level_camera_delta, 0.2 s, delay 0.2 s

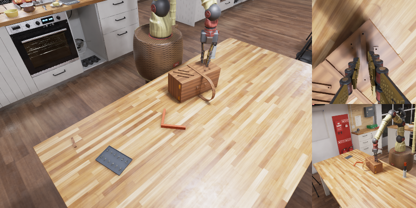R 285 636 1095, 0 100 0, 99 0 -13, 18. Base. Camera 1587, -2 67 74, 100 2 0

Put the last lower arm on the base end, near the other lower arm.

R500476500500500500501 B500500500
